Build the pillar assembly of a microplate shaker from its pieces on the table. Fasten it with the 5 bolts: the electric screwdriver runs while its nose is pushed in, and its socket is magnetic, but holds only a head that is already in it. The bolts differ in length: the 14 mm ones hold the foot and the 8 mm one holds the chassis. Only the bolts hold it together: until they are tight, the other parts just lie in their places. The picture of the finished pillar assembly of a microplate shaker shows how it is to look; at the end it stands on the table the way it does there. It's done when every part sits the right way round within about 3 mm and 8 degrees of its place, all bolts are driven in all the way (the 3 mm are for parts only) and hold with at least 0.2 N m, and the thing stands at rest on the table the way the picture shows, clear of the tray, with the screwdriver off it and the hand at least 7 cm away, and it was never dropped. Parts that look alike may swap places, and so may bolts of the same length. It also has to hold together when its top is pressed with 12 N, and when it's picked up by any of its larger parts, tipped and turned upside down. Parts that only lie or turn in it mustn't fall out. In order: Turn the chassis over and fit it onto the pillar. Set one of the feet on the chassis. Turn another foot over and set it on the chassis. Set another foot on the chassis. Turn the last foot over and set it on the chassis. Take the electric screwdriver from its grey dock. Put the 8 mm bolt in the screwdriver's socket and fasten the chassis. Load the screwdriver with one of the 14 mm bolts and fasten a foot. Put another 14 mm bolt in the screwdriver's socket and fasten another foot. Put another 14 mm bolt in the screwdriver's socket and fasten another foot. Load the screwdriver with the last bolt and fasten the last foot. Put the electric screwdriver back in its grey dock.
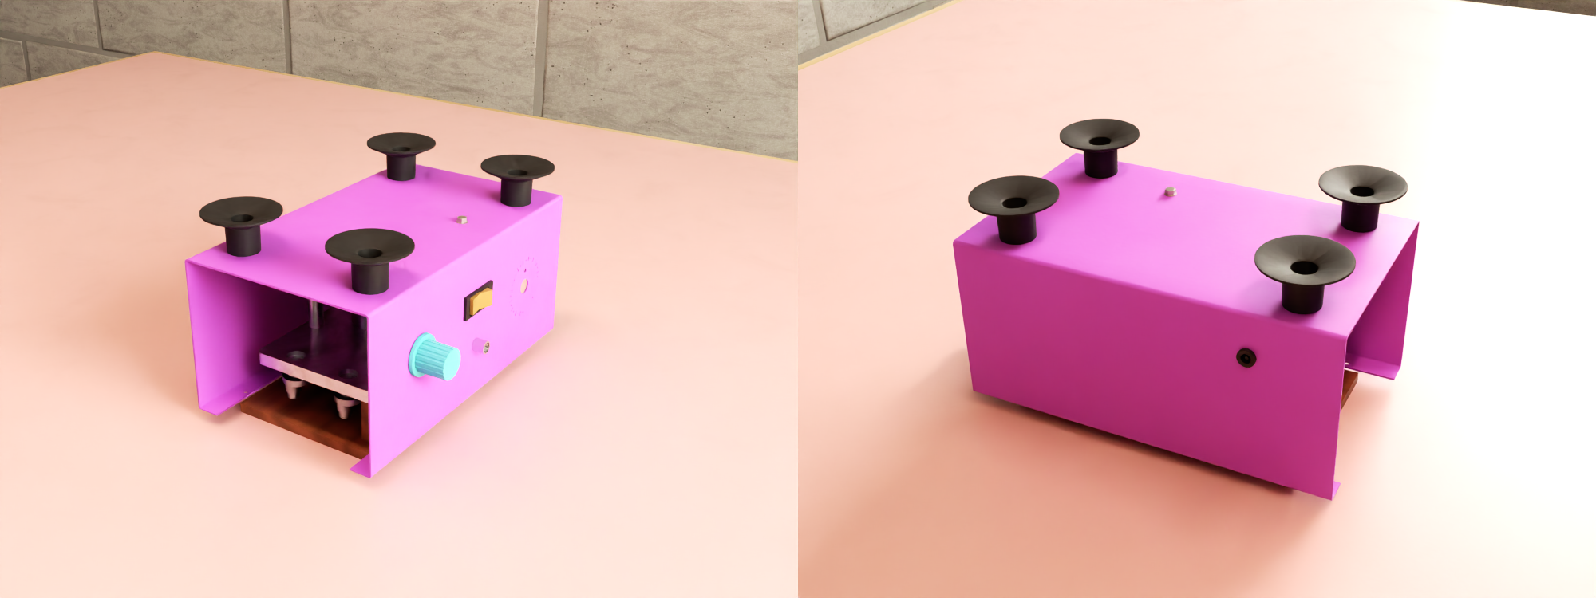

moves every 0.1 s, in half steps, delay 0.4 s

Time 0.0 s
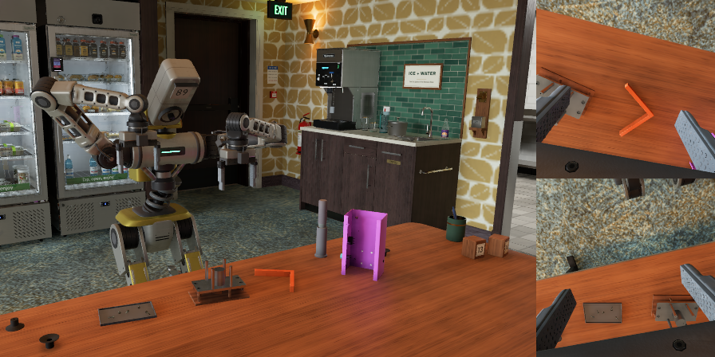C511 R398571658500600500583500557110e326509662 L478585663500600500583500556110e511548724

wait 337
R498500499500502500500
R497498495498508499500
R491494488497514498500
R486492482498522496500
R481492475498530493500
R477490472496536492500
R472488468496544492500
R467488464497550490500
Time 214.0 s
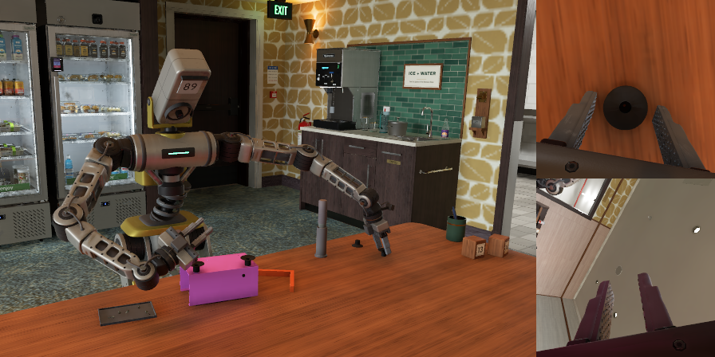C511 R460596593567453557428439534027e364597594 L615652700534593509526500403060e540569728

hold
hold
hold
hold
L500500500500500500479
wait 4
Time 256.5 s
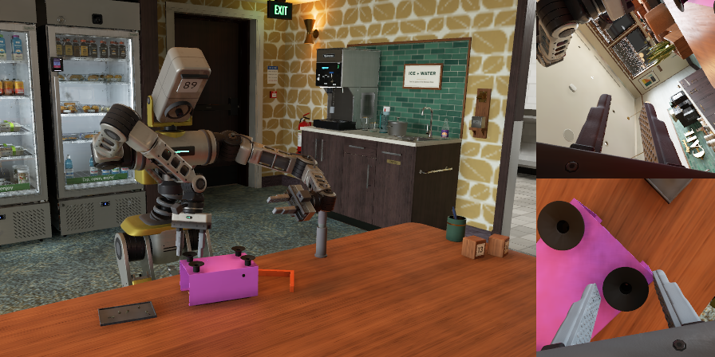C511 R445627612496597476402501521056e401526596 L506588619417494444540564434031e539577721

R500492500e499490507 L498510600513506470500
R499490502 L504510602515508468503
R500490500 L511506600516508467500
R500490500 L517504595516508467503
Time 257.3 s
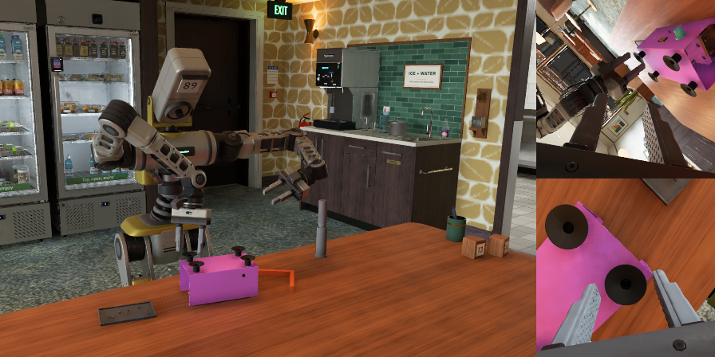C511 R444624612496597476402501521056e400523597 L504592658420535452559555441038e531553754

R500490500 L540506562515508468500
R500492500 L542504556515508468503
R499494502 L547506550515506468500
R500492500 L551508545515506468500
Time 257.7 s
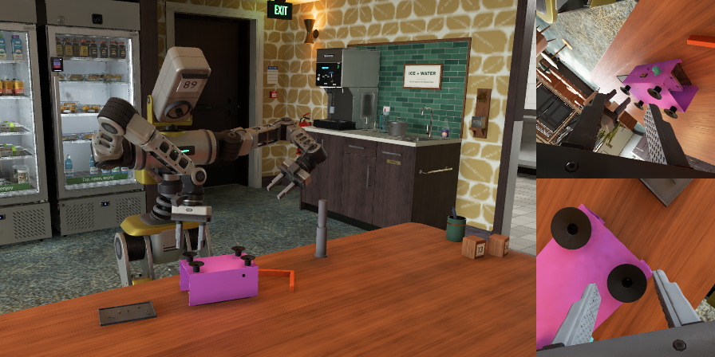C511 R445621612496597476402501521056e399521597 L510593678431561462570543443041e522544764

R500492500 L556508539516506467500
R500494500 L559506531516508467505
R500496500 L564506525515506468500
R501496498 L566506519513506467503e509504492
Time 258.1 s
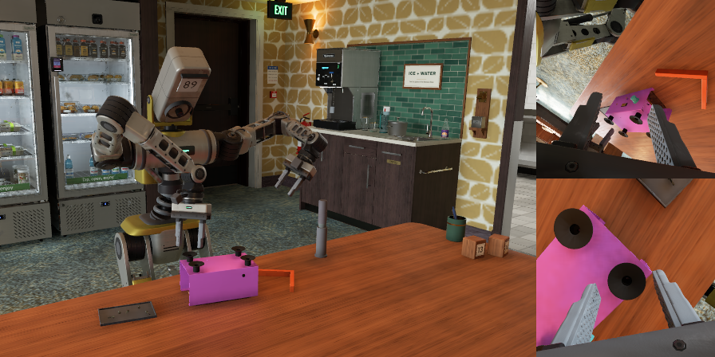C511 R444620612496597476402501521056e398520597 L519594690446579472576532443049e516539769

R500496500 L571504513514506465500
R500496500 L574502509516506467500
R500496500 L573502504513506470500
L567504499511506473503
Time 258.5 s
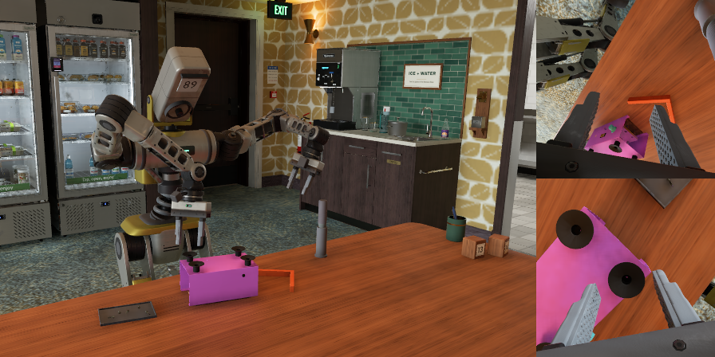C511 R444618612496597476402501521056e398520597 L532595697466593484579519442054e516537768

R500498500 L552502495509504479500
R500498500 L535500494505502487500
R500498500 L517498498
hold
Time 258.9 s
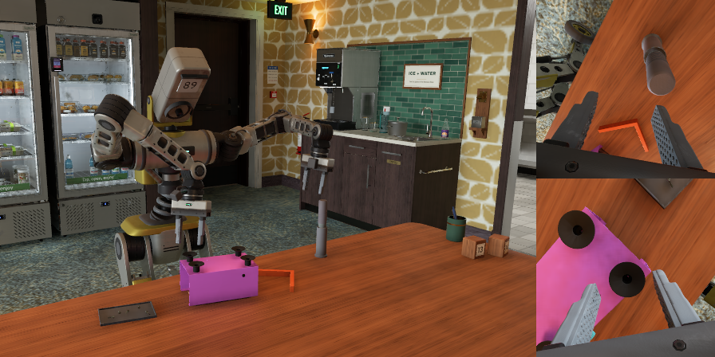C511 R445617612496597476402501521056e397519597 L546596699486599494580507440057e519538765

L500500500501500498500
L500500500
hold
hold
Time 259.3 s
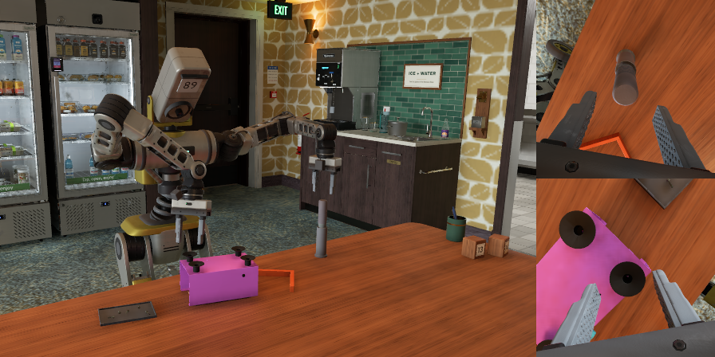C511 R445617612496597476402501521056e397519597 L556596698499600499579500438060e523540762

hold
hold
hold
hold
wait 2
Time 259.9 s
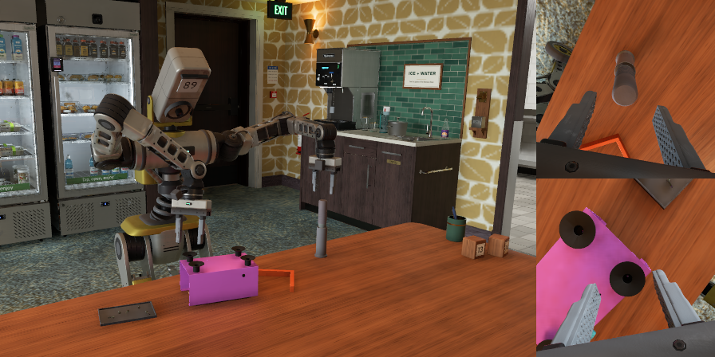C511 R445617612496597476402501521056e397519597 L556596698500600500579500438060e523540762

L500504500500500500493
L500528500
L499554502
L500566500
L498566499
L498564499
L498558499500502500503
L498548499
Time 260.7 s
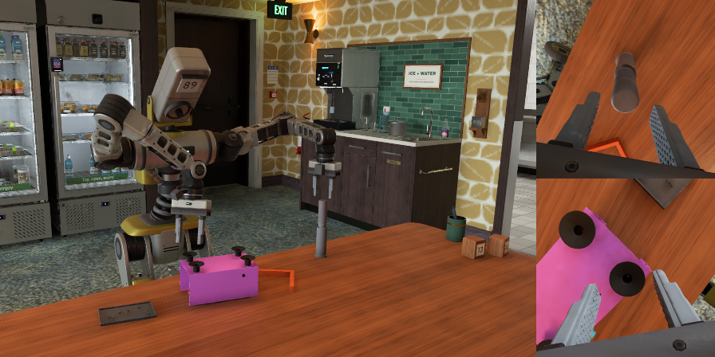C511 R445617612496597476402501521056e397519597 L556600698500600500579500438053e523540762

L500538500
L500522500500500500496
L500506500
hold
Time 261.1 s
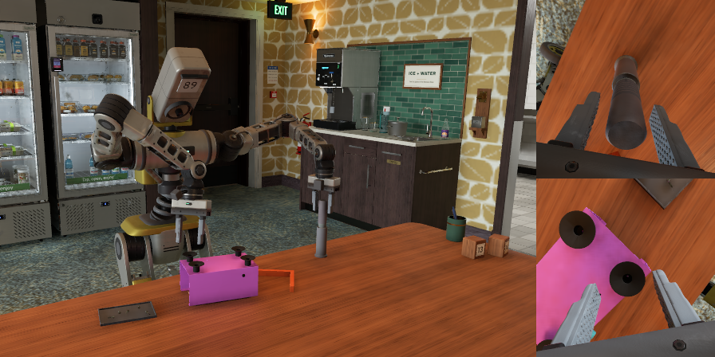C511 R445617612496597476402501521056e397519597 L555616698500600500578500438054e525542760

L500498500498500499460
L500500500498500499460
L500500500500500500490
L500500500502500501490
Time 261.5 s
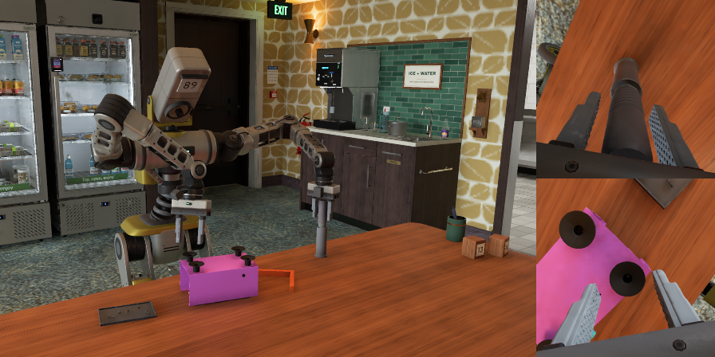C511 R445617612496597476402501521056e397519597 L555621698500600500578500438052e526543759

L500500500500500500490
hold
hold
hold
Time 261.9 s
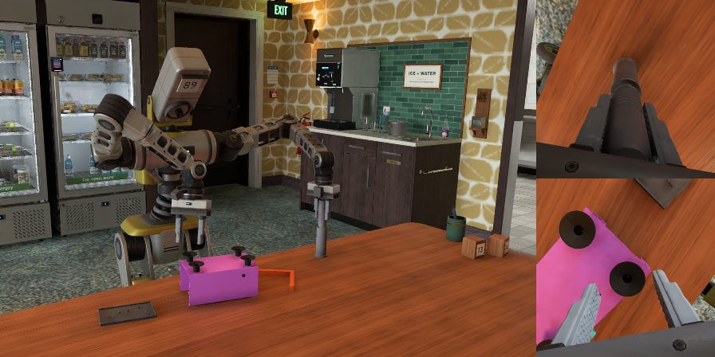C511 R445617612496597476402501521056e397519597 L555621698500600499578499438032e525542760

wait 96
R500498500 L500498500
R495486496500492503500 L500480500
R492472491500482503503 L500456500e491498508
R487462487500474503500 L500436500
R485456486502468504493 L502430501
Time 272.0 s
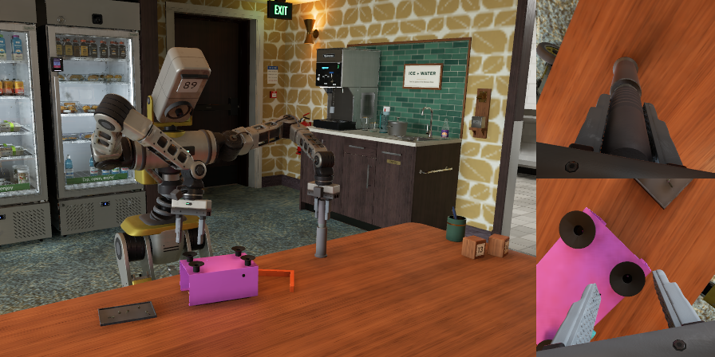C511 R445617612496597476402501521056e397519597 L555621698500600499578499438032e525542760

R485454483502464504500 L500428500
R484458482502464504500 L499428502
R482460484502464504500 L499430502
R484464482502464504497 L499432502
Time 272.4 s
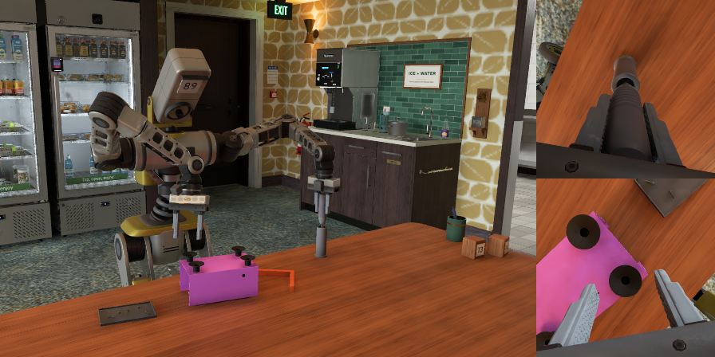C511 R443612610497597476400499509059e392517597 L555613698500600499578500438032e524542761

R485468483499464504507 L492436494498502506500
R485472483499464504500e462494500 L482442484491504511500e509514495
R482474484501464506500 L471460475486506517500
R482476484502466504500 L462480470484508520500
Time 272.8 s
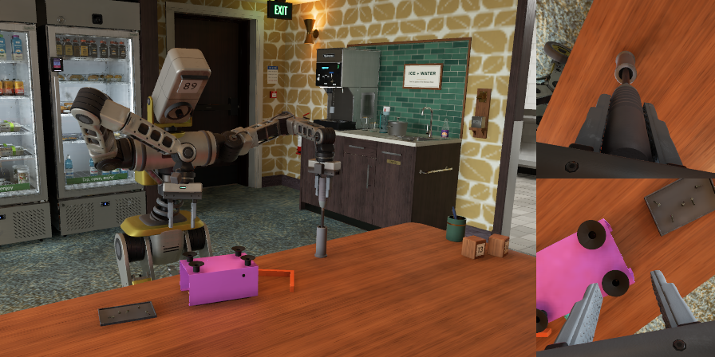C511 R439602607500597477402496483052e380515596 L555598698500600499578499438032e522540763

R484480485502466504500 L456492466480510522500
R484482485502464504496 L453492463480510522500
R484484485502464504500 L451492465480510522500
R484488485501464506500 L451492462478510521500
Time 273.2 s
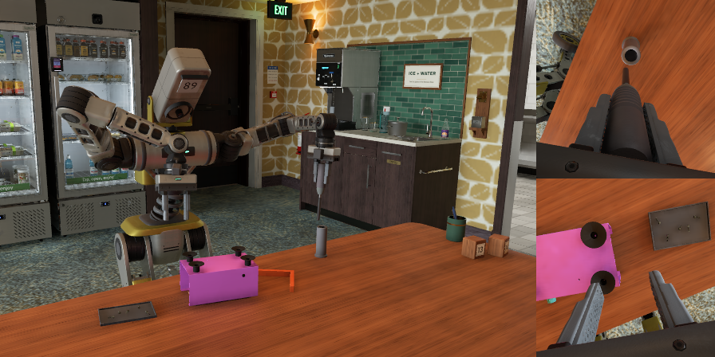C511 R436596603503597478410493457049e371514596 L552586696492600494576502435032e523541762

R485492483499464504500 L451490462478510521500
R485496483500464503497 L450490461478512521500
R484498485502464504500e473512499 L446488458477512520500
R482500484502464504500 L443488456476510517500
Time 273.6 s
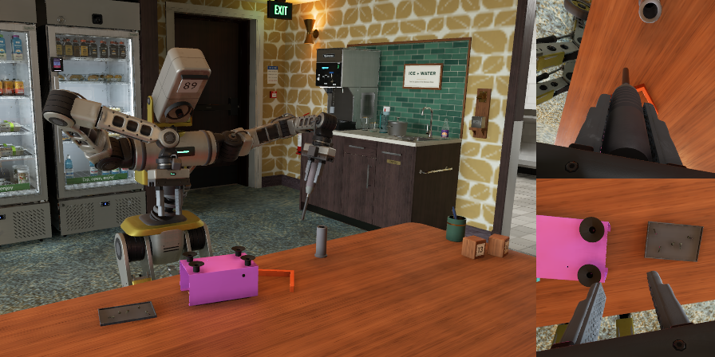C511 R433592600506598481425491435045e362517595 L542584688475595481571505429032e523543762

R482502484501464506500 L441488452476510517500
R482508484501466506497 L439486448476512517500
R484510485500466503507 L436484445476514514500
R484512485500464503500 L432484444476514512500
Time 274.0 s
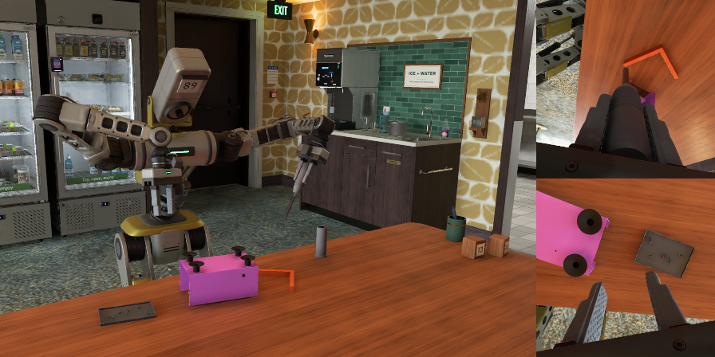C511 R430591597507598482442490419042e356520595 L532583680461587470565503424032e524544762

R483514486502464504500 L428484446477512510500
R484518485502464504497 L429486447479512507500
R484520485501464506500 L431488446480512502500
R484522485501464506500e486514499 L431490446483512499500
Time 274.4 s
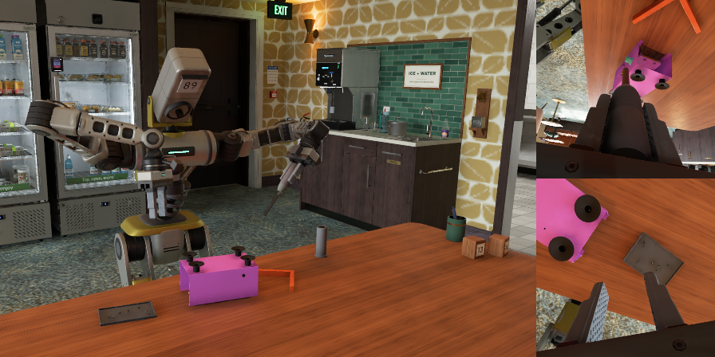C511 R426592593508599486469489406039e350524594 L517580668446574459557496418032e526547760

R482526484502464504500 L432490447485510496500
R482528484500464503497 L432490447488510493500
R482532484500464503507 L435490447489512491500e534540415
R482536484502464504500 L435490447491512488500
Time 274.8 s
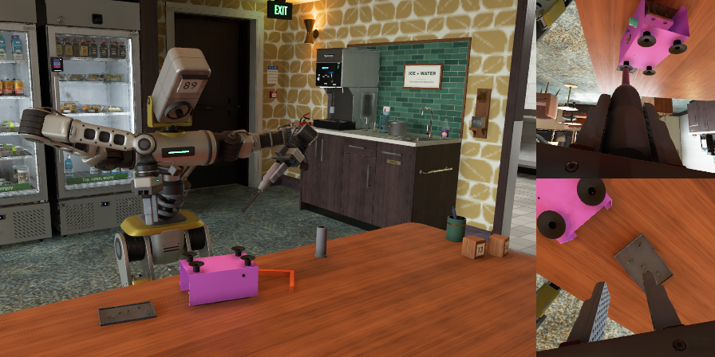C511 R422595590508599489496489401036e346529593 L502577657439564454549486414032e531552753

R482540484501466506500 L434492448494512485500
R481542485501466506497 L434492448496514482500
R484544485500464503500e494516498 L435492447499514479500
R484546485500464503500 L437494448501514476500
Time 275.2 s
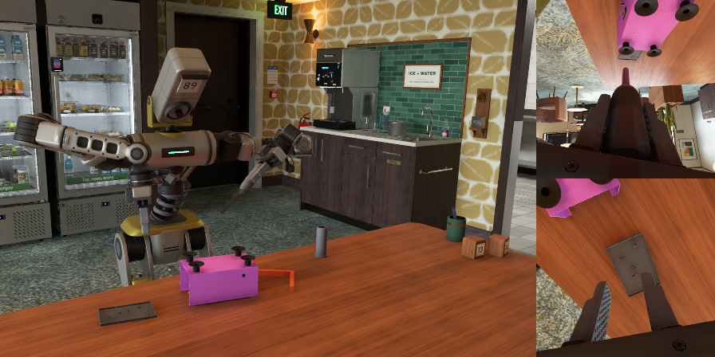C511 R418601586508599492523490403033e343533593 L487576645438563453541475412032e539561738

R484550485502464504500 L437496451504514475500
R483554486502464504497e496536492 L440496453505514474500
R483556486502464504507 L446494455508512473500
R480558487500464503500 L450494461510512475500
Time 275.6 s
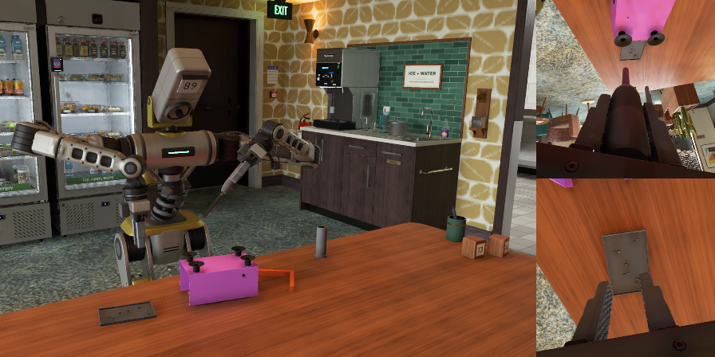C511 R415609584506600495545492411030e341538592 L475574635441569457530469410032e542565711

R480562487500464503500 L456494466510512475500
R483564486500466503500e501540496 L459494468511512476500
R484562488499468504500 L464496474510510477500
R485558486500470503503 L472498481509510482500
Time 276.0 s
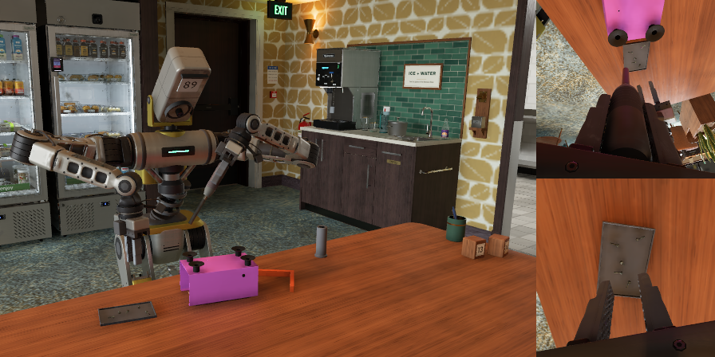C511 R411622580504600498570496429027e341544591 L460573624454582467512469406032e536558683

R490544490500478503500 L483496486507506488500
R492530494500486503495 L490496490505504491500
R494514498500492500500
R498504499 L498496499
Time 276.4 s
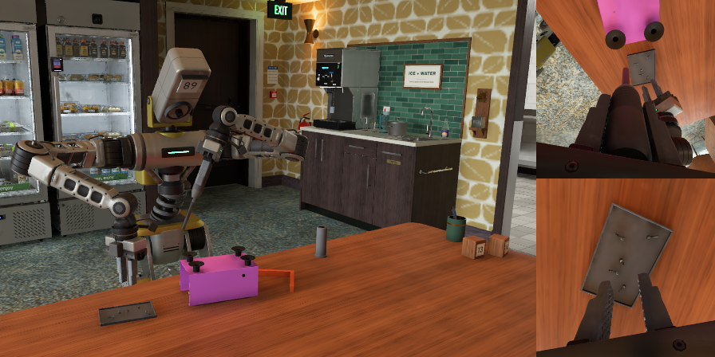C511 R407634578502600499584498446027e341551590 L452573617466591477500475403032e524550666

R500500500500500500500
hold
hold
hold
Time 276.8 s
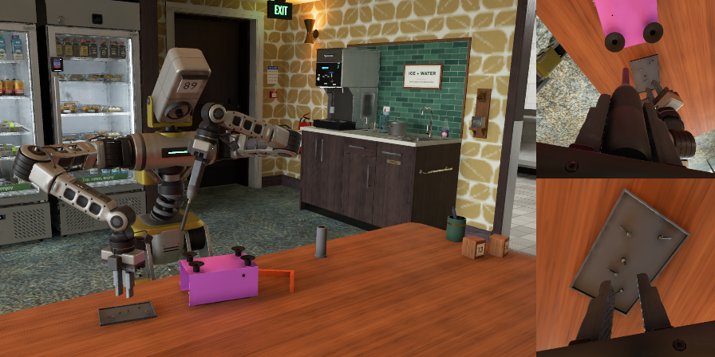C511 R405643576500600500592500460025e343554589 L448573614474595483493480402032e519546661

hold
hold
hold
hold
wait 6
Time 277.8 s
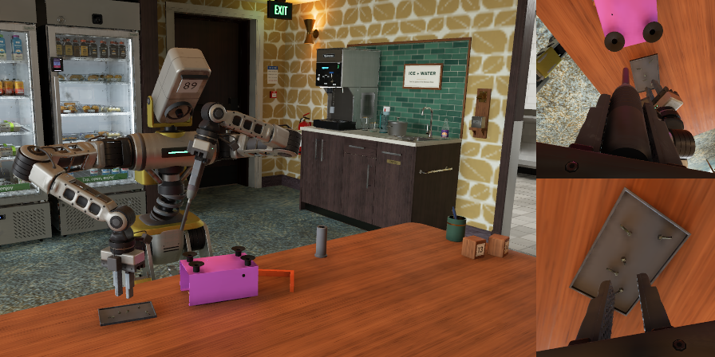C511 R405643575500600500592500460025e343554589 L448572614474595482493480402032e519546661

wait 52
R502508504500500500486
R505530509
R507546513
R506548512
R504542508e511526496
R502532504
R500520500e502520501
R501508498
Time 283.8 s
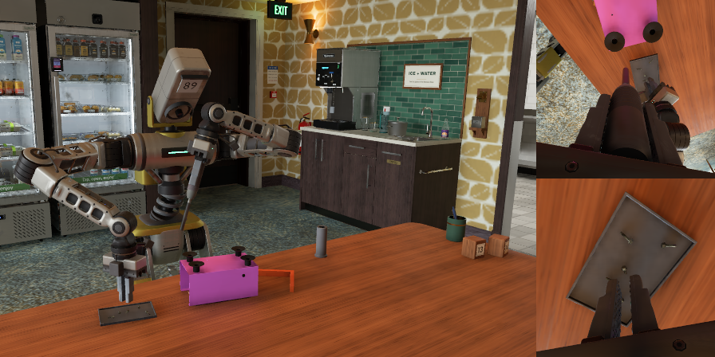C511 R406649577500600500592500460011e345556588 L448572614474595482493480402032e519546661

hold
hold
R500498500500500500495
hold
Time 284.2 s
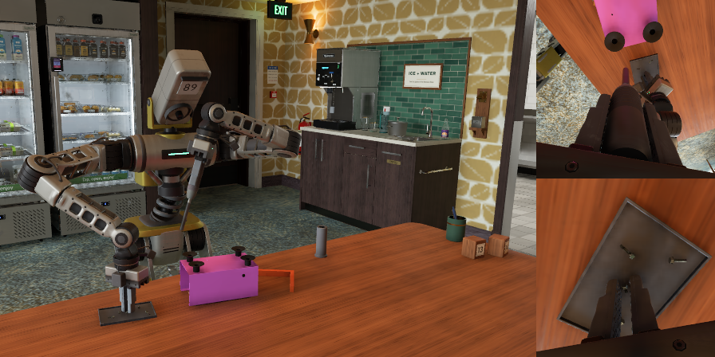C511 R407655578500600500592500460011e347561587 L448572614474595482493480402032e519546661

hold
hold
R500500500500500500497
hold
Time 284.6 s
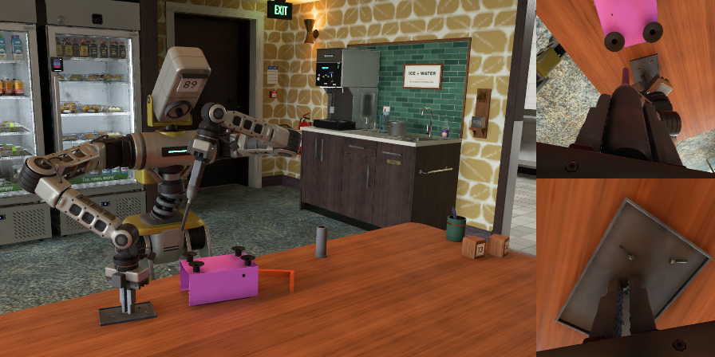C511 R407656578500600500592500460006e347561587 L448572614474595482493480402032e519546661

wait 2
R500498500
R502490501
R502482501
R500482500
R501486498
R510494497
R517500498
